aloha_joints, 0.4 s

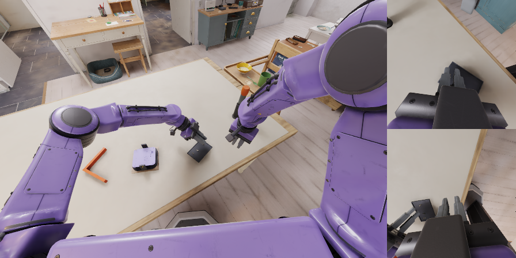R joints 151 -9 0 121 25 -34 44, 427 -225 111, 1 0 -100, -70 -71 0, 16. L joints 96 10 52 73 0 -50 -81, 494 -84 49, -24 -67 -70, -94 34 0, 12. Torso joints 705. Base. Camera 124 -6 652, 59 -5 -80, -8 -100 0
[1.667, 0.182, 0.907, 1.278, 0.005, -0.873, -1.418, 0.13, 2.632, -0.161, -0.001, 2.120, 0.431, -0.598, 0.766, 0.17, 0.705, 0.000, 0.000, 0.000]

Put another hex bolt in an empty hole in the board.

[1.645, 0.176, 0.901, 1.277, -0.004, -0.834, -1.431, 0.13, 2.632, -0.161, -0.001, 2.121, 0.431, -0.598, 0.766, 0.17, 0.705, 0.000, 0.000, 0.000]
